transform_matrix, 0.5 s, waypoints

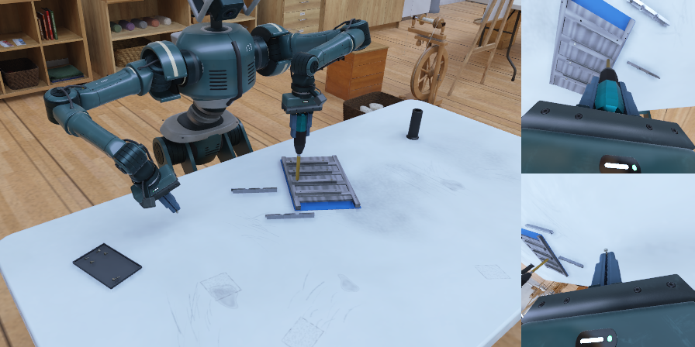R 387 -382 846, -2 50 -86, -29 -83 -48, 2. L 403 46 954, 1 0 -100, -35 -94 0, 33. Base. Camera 1356 -873 1575, -67 54 -50, 62 79 3
right matrix: 0.956 -0.292 -0.021 0.387 -0.242 -0.830 0.503 -0.382 -0.164 -0.476 -0.864 0.846; gripper: 0.002
left matrix: 0.937 -0.348 0.010 0.403 -0.348 -0.937 0.000 0.046 0.009 -0.004 -1.000 0.954; gripper: 0.033
base: 0.000 0.000 0.000

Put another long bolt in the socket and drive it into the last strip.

right matrix: 0.999 0.046 -0.024 0.387 0.051 -0.768 0.639 -0.325 0.011 -0.639 -0.769 0.851; gripper: 0.000
left matrix: 0.937 -0.348 0.007 0.403 -0.348 -0.937 -0.003 0.046 0.008 0.000 -1.000 0.950; gripper: 0.000
